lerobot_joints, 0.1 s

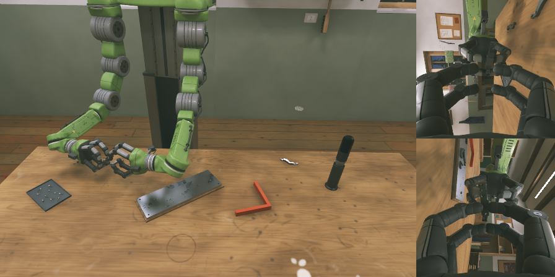R joints 7 -2 25 62 122 -104 -66, 526 -4 119, 20 98 -1, -7 3 100, 5, tips 18 -11 131, 18 10 131, -18 6 129, -18 -6 129. L joints 10 1 48 32 124 -123 -57, 524 26 127, -1 -99 -12, -1 12 -99, 19, tips 18 18 131, 18 -17 131, -18 -18 131, -18 18 131. Torso joints 665. Base. Camera 1163 556 717, -81 -21 -55, -26 96 1
{"right_j1.pos": 7.5, "right_j2.pos": -1.6, "right_j3.pos": 25.5, "right_j4.pos": 61.7, "right_j5.pos": 122.1, "right_j6.pos": -104.3, "right_j7.pos": -65.9, "right_grip.pos": 4, "right_thumb_x.pos": 18.4, "right_thumb_y.pos": -11.1, "right_thumb_z.pos": 131.4, "right_index_x.pos": 18.4, "right_index_y.pos": 10.4, "right_index_z.pos": 130.8, "right_middle_x.pos": -18.4, "right_middle_y.pos": 6.2, "right_middle_z.pos": 129.2, "right_ring_x.pos": -18.4, "right_ring_y.pos": -6.0, "right_ring_z.pos": 129.1, "left_j1.pos": 10.1, "left_j2.pos": 1.1, "left_j3.pos": 48.1, "left_j4.pos": 32.4, "left_j5.pos": 124.1, "left_j6.pos": -123.1, "left_j7.pos": -57.0, "left_grip.pos": 15, "left_thumb_x.pos": 18.4, "left_thumb_y.pos": 17.7, "left_thumb_z.pos": 130.7, "left_index_x.pos": 18.4, "left_index_y.pos": -17.5, "left_index_z.pos": 131.2, "left_middle_x.pos": -18.4, "left_middle_y.pos": -17.6, "left_middle_z.pos": 130.7, "left_ring_x.pos": -18.4, "left_ring_y.pos": 17.5, "left_ring_z.pos": 131.0, "t1.pos": 665.0, "forward.pos": 0.0, "left.pos": 0.0, "turn_left.pos": 0.0}

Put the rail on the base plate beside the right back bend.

{"right_j1.pos": 7.5, "right_j2.pos": -0.8, "right_j3.pos": 24.3, "right_j4.pos": 59.7, "right_j5.pos": 126.4, "right_j6.pos": -104.9, "right_j7.pos": -64.9, "right_grip.pos": 0, "right_thumb_x.pos": 18.4, "right_thumb_y.pos": -6.5, "right_thumb_z.pos": 128.3, "right_index_x.pos": 18.4, "right_index_y.pos": 2.7, "right_index_z.pos": 126.2, "right_middle_x.pos": -18.4, "right_middle_y.pos": 2.3, "right_middle_z.pos": 127.2, "right_ring_x.pos": -18.4, "right_ring_y.pos": -3.0, "right_ring_z.pos": 127.0, "left_j1.pos": 9.6, "left_j2.pos": 0.6, "left_j3.pos": 48.2, "left_j4.pos": 32.8, "left_j5.pos": 123.6, "left_j6.pos": -122.1, "left_j7.pos": -57.3, "left_grip.pos": 15, "left_thumb_x.pos": 18.4, "left_thumb_y.pos": 17.7, "left_thumb_z.pos": 130.6, "left_index_x.pos": 18.4, "left_index_y.pos": -17.6, "left_index_z.pos": 131.1, "left_middle_x.pos": -18.4, "left_middle_y.pos": -17.7, "left_middle_z.pos": 130.9, "left_ring_x.pos": -18.4, "left_ring_y.pos": 17.1, "left_ring_z.pos": 130.8, "t1.pos": 665.0, "forward.pos": 0.0, "left.pos": 0.1, "turn_left.pos": 0.0}
